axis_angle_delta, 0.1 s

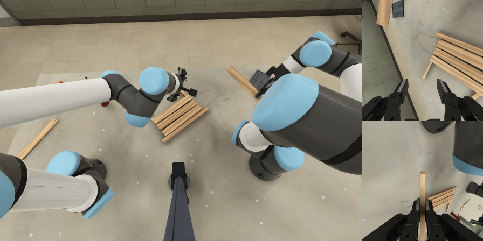R 352 -396 188, -20 51 -84, -55 65 53, 7. L 370 -28 247, 53 -31 -79, -68 39 -62, 58. Camera -97 -3 844, 45 -2 -89, -5 -100 0

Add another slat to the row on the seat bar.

right position: 2.0 4.9 0.4; rotation: 0.44 0.46 0.77 7.2; gripper: 0.0
left position: 0.0 0.0 0.0; rotation: -0.86 0.24 -0.45 0.1
